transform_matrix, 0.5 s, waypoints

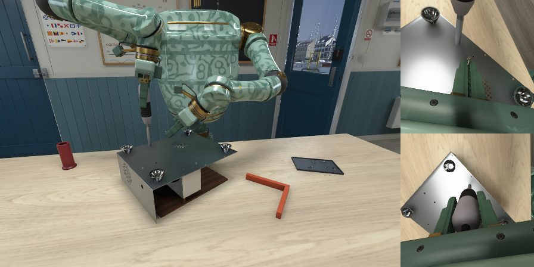R 389 -213 255, 0 -19 -98, -100 -2 0, 31. L 395 -140 149, -31 -68 -67, -90 43 -2, 2. Base. Camera 980 -120 364, -93 13 -35, 14 99 -1
right matrix: 0.020 -1.000 0.004 0.389 -0.982 -0.020 -0.187 -0.213 0.187 0.000 -0.982 0.255; gripper: 0.031
left matrix: -0.300 -0.902 -0.310 0.395 -0.598 0.431 -0.676 -0.140 0.743 -0.018 -0.669 0.149; gripper: 0.002
base: 0.000 0.000 0.000

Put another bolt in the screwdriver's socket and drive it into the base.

right matrix: 0.021 -1.000 0.003 0.388 -0.982 -0.021 -0.187 -0.213 0.187 0.001 -0.982 0.256; gripper: 0.021
left matrix: -0.258 -0.913 -0.316 0.392 -0.577 0.408 -0.708 -0.175 0.775 -0.001 -0.632 0.127; gripper: 0.000
